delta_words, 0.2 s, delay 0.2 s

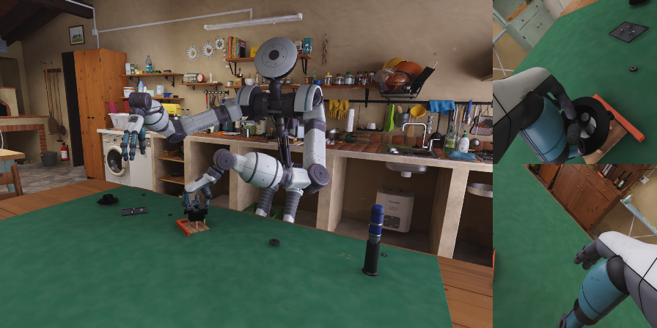R -473 224 1218, -1 100 0, -7 0 -100, 116, tips 21 -10 153, 34 126 154, 9 127 154. L -202 451 1139, 0 100 0, 95 0 31, 3, tips 25 -41 133, 27 -73 135, 8 -56 78. Base. Camera 531, 1 21 98, 100 -2 0

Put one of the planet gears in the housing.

R right 0 open 1t500499499i500500500m500500500 L down 2 close 3t501494497i501506497m500501501 B500500500
